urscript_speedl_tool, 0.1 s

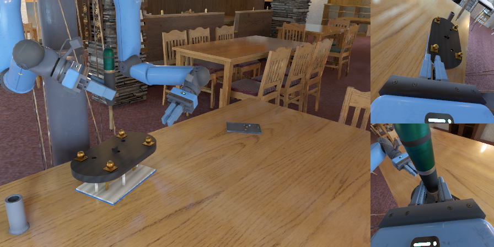R -199 282 893, 87 47 16, 19 0 -98, 30. L -44 416 1030, -48 50 -72, -87 -17 47, 11. Base. Camera 573, 1 38 92, 100 -3 0

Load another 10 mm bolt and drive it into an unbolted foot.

speedl(in_tool([-0.084, 0.037, -0.112, 0.00, 0.00, 0.00]), a=5) # right
rq_move(255) # right
speedl(in_tool([-0.132, -0.079, -0.165, 0.27, -0.50, -0.43]), a=5) # left
rq_move(225) # left
set_base([0.000, 0.000, 0.00])
